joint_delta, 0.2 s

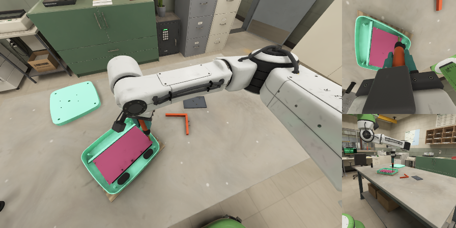R joints 28 78 -94 120 78 -92 122, 754 195 960, -1 1 -100, -50 -87 0, 30. Torso joints 454. Base. Head -20 56. Camera 509 171 1363, 52 -19 -83, -34 -94 0

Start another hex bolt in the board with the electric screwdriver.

R499499498499498500500470
